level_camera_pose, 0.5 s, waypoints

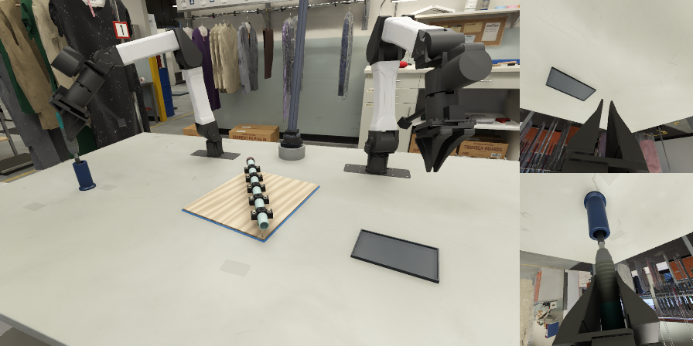R -567 212 798, -58 70 -41, 57 0 -82, 31. L 366 253 564, -2 91 -42, 100 0 -5, 12. Camera 381, -2 41 91, 100 4 0
R358553449442570459557500418031 L591563391498591458600500495012

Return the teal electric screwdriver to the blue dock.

R359563450442570459557500418021 L591563391498591458600500495013
